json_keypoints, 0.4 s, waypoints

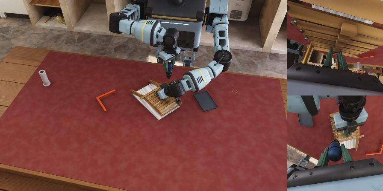R 455 20 256, 0 0 -100, 76 -65 0, 36. L 512 -28 101, -45 -55 -70, 77 -64 1, 17. Base. Camera 1561 153 1241, -65 -17 -74, -22 97 -3
{"right": {"points": [455.1, 20.0, 376.5, 433.8, 37.9, 256.4, 476.7, 1.3, 256.5]}, "left": {"points": [566.0, 38.2, 185.3, 525.8, -39.7, 101.3, 497.6, -16.3, 101.1]}, "base": [0.0, 0.0, 0.000]}

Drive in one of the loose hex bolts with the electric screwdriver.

{"right": {"points": [456.7, 19.8, 372.1, 438.9, 34.3, 252.1, 474.2, 4.2, 252.1]}, "left": {"points": [566.6, 37.3, 178.1, 522.6, -37.2, 93.7, 500.0, -18.0, 93.7]}}
